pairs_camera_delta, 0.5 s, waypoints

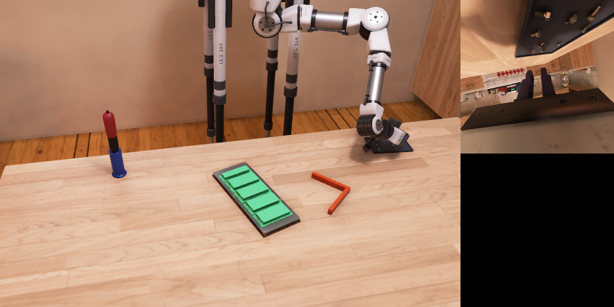R 613 -65 1512, 75 11 65, -52 -50 69, 16. Base. Camera 894, 0 -81 -59

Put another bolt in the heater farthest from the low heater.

position x=+0 y=+19 z=+14 rotation rx=-0.1 ry=+0.0 rz=-0.1 grip=+4 | base forward=+0 left=+0 turn_left=+0.0
